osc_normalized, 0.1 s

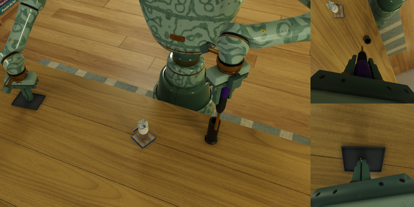R 463 -523 15, 0 0 -100, 35 -94 0, 2. L 431 232 284, 0 0 -100, -75 66 1, 35. Base. Camera 1075 285 989, -60 -25 -76, -37 93 -1

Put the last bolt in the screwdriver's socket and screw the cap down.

[-0.001, 0.014, 0.019, 0.004, -0.009, 0.000, 0.94, -0.001, -0.014, 0.006, 0.000, 0.000, 0.000, 0.55, 0.000, 0.000, 0.000]
